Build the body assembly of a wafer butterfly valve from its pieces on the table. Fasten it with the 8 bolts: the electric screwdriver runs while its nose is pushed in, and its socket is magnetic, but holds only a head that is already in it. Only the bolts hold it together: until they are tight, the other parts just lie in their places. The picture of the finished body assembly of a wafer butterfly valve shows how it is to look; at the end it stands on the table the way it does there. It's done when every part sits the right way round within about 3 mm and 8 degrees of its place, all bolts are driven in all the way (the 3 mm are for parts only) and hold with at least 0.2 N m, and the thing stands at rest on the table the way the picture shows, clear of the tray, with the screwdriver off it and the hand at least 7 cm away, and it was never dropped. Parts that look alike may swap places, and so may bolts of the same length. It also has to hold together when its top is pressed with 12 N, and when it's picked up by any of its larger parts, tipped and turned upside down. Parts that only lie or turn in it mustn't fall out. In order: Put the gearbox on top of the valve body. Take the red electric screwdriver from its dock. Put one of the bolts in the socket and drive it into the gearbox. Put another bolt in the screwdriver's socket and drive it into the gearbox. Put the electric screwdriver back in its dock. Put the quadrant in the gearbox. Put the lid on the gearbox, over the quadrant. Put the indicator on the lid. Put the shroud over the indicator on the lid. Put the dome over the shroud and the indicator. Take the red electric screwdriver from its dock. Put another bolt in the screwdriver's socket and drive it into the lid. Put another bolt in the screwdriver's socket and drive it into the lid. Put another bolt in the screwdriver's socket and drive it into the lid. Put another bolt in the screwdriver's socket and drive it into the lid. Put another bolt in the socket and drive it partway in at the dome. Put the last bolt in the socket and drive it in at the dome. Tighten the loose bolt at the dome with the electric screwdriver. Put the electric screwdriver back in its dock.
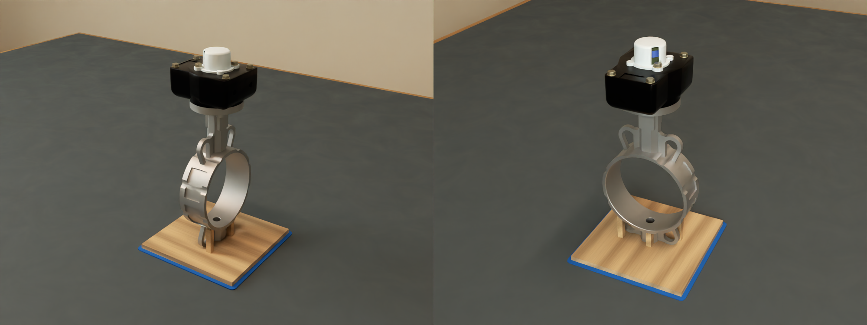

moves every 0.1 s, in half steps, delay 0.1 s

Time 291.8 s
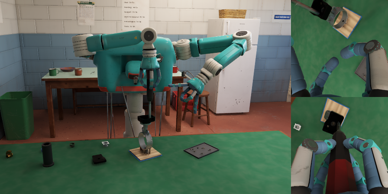C515 R504566529503600500516500401021t500484623i517500623m500518623r482500622e432525538 L543588544433571479476506597010t500511611i596500608m500489611r410500614e626521602

R500508502i470504479r528504482
Ri470504480r528504483
Ri470504480r528504483
Ri470504480r528504483
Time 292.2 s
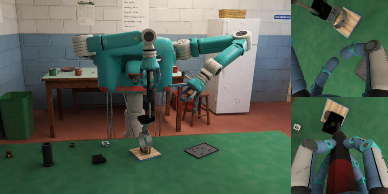C515 R505567529504600500516500401021t500484623i517500623m500518623r482500622e432525538 L543588544433571479476506597010t500511611i596500608m500489611r410500614e626521602

Ri470504480r528504483
Ri470504480r528504483
Ri470504480r528504483
Ri470504480r528504483
Ri470504480r528504483
Ri470504480r528504483
Ri470504480r528504483
Ri470504480r528504483
Ri470504480r528504483
Ri470504480r528504483
Ri470504480r528504483
Ri470504480r528504483
Ri470504480r528504483
Ri470504480r528504483
Ri470504480r528504483
Ri470504480r528504483
Ri470504480r528504483
R498500500i470504480r528504483
R500496500i470504480r528504483
R500494502i470504480r528504483
R498494504i470504480r528504483
R498496502i470504480r528504483
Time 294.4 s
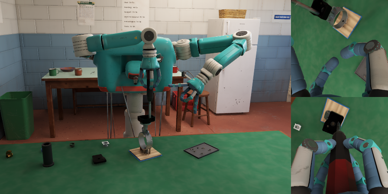C515 R504566529503600500516500401021t500484623i517500623m500518623r482500622e432524538 L543588544433571479476506597010t500511611i596500608m500489611r410500614e626521602

Ri470504480r528504483
R500500502i470504480r528504483
R502502502i470504480r528504483
R500504500i470504480r528504483
R500506500i470504480r528504483
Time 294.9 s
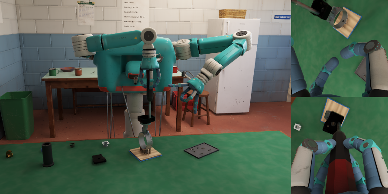C515 R504566529504600500516500401021t500484623i517500623m500518623r482500622e432525538 L543588544433571479476506597010t500511611i596500608m500489611r410500614e626521602

Ri470504480r528504483
R500504502i470504480r528504483
Ri470504480m500468479r528504483
Ri470504480r528504483
Ri470504480r528504483
Ri470504480r528504483
Ri470504480r528504483
Ri470504480r528504483
Ri470504480r528504483
Ri470504480r528504483
Ri470504480r528504483
Ri470504480r528504483
Ri470504480r528504483
Ri470504480r528504483
Ri470504480r528504483
Ri470504480r528504483
Ri470504480r528504483
Ri470504480r528504483
Ri470504480r528504483
Ri470504480r528504483
R500500502i470504480r528504483
R500494500i470504480r528504483
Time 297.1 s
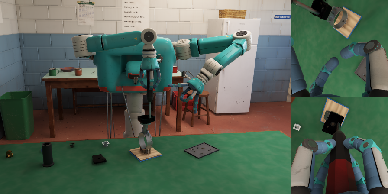C515 R504567529504600500516500401021t500484623i517500623m500518623r482500622e432525538 L543588544433571479476506597010t500511611i596500608m500489611r410500614e626521602

R500492500i470504480r528504483
R500492502i470504480r528504483
Ri470504480r528504483
R500496504i470504479r528504482
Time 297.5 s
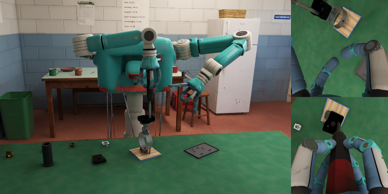C515 R504566529503600500516500401021t500484623i517500623m500518623r482500622e432525538 L543588544433571479476506597010t500511611i596500608m500489611r410500614e626521602

R500498502i470504479m499467477r528504482
R500500502i470504479m499468478r528504482
R500502502i470504479r528504482
R500506502i470504479r528504482
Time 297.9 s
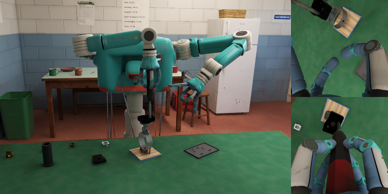C515 R505566529504600500516500401021t500484623i517500623m500518623r482500622e432525538 L543588544433571479476506597010t500511611i596500608m500489611r410500614e626521602

Ri470504479r528504482
R500504502i470504479r528504482
Ri470504479r528504482
Ri470504479r528504482
Ri470504479r528504482
Ri470504479r528504482
Ri470504479r528504482
Ri470504479r528504482
Ri470504479m499468478r528504482
Ri470504479m499468478r528504482
Ri470504479m499468478r528504482
Ri470504479m499468478r528504482
Ri470504479m499468478r528504482
Ri470504479m499468478r528504482
Ri470504479m499468478r528504482
Ri470504479m499468478r528504482
Ri470504479m499468478r528504482
Ri470504479m499468478r528504482
Ri470504479m499468478r528504482
Ri470504479m499468478r528504482
R500500500i470504479m499468478r528504482
R500494502i470504479m499468478r528504482
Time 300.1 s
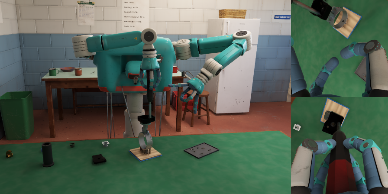C515 R505567529504600500516500401021t500484623i517500623m500518623r482500622e432525538 L543588544433571479476506597010t500511611i596500608m500489611r410500614e626521602

R500492502i470504479m499468478r528504482
R500494502i470504479m499468478r528504482
Ri470504479m499468478r528504482
R500498502i470504479m499468478r528504482
R500500502i470504479m499468478r528504482
R500502502i470504479m499468478r528504482
R500504502i470504479m499468478r528504482
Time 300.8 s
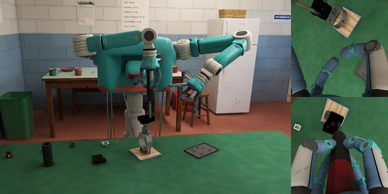C515 R505566529504600500516500401021t500484623i517500623m500518623r482500622e432525538 L543588544433571479476506597010t500511611i596500608m500489611r410500614e626521602

R498506502i470504479m499468478r528504482
R498506502i470504479m499468478r528504482
Ri470504480m499468478r528504482
Ri470504480m499468478r528504482
Ri470504480m499468478r528504482
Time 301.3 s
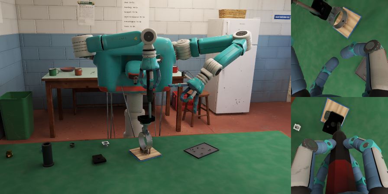C515 R504567529504600500516500401021t500484623i517500623m500518623r482500622e432525538 L543588544433571479476506597010t500511611i596500608m500489611r410500614e626521602

Ri470504480m499468478r528504482
Ri470504480m499468478r528504482
Ri470504480m499468478r528504482
Ri470504480m499468478r528504482
Ri470504480m499468478r528504482
Ri470504480m499468478r528504482
Ri470504480m499468478r528504482
Ri470504480m499468478r528504482
Ri470504480m499468478r528504482
Ri470504480m499468478r528504482
Ri470504480m499468478r528504482
Ri470504480m499468478r528504482
Ri470504480m499468478r528504482
Ri470504480m499468478r528504482
Ri470504480m499468478r528504482
Ri470504480m499468478r528504482
Ri470504480m499468478r528504482
R500500502i470504480m499468478r528504482
R500494500i470504480m499468478r528504482
R500492500i470504480m499468478r528504482
